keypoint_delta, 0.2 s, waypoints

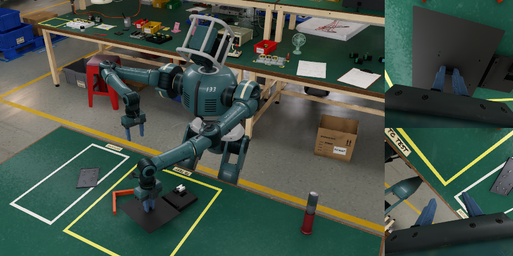R -289 1031 1569, 0 100 0, -81 0 -59, 60. L -189 1130 1176, -1 100 0, 73 1 69, 18. Base. Camera 1202, 0 53 85, 100 1 0

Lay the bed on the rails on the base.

R500500500 L507499508488499487514499511 B500500500
